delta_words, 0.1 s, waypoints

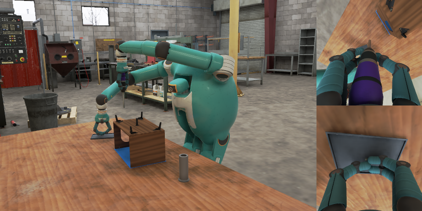R -377 549 1777, -6 100 7, -97 -4 -23, 0, tips 0 -5 128, 12 5 129, -12 5 129. L -217 228 1676, -3 100 4, -32 3 -95, 21, tips 0 19 144, 12 -19 146, -12 -17 146. Base. Camera 1319, -1 20 98, 100 3 0

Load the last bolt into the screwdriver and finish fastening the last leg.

R up 11t500501500i500499500m500499500 L right 1 up 1 tipnear 1 close 15t500472486i500526489m500522489 B500500500
